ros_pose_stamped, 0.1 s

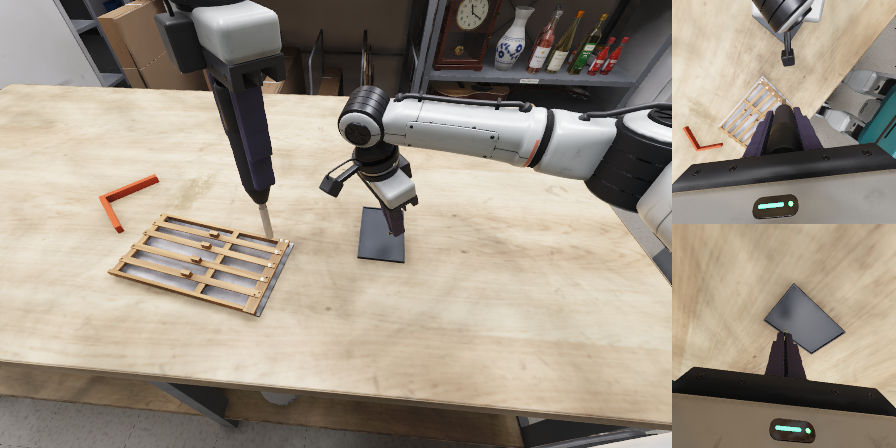R 514 -195 59, 3 -32 -95, 97 24 -5, 2. L 450 37 282, 0 1 -100, -88 -47 -1, 36. Base. Camera 148 -13 502, 66 -11 -74, -16 -99 0
right_pose: {position: {x: 0.5139, y: -0.1952, z: 0.0590}, orientation: {x: 0.605, y: 0.780, z: -0.120, w: 0.112}}
right_gripper: {position: 0.0025}
left_pose: {position: {x: 0.4505, y: 0.0366, z: 0.2816}, orientation: {x: -0.857, y: 0.515, z: 0.000, w: 0.003}}
left_gripper: {position: 0.0360}
base: {forward: 0.0000, left: 0.0000, turn_left: 0.000}

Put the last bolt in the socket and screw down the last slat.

right_pose: {position: {x: 0.5081, y: -0.1822, z: 0.0602}, orientation: {x: 0.421, y: 0.896, z: -0.088, w: 0.108}}
right_gripper: {position: 0.0054}
left_pose: {position: {x: 0.4502, y: 0.0365, z: 0.2833}, orientation: {x: -0.857, y: 0.515, z: 0.000, w: 0.003}}
left_gripper: {position: 0.0264}
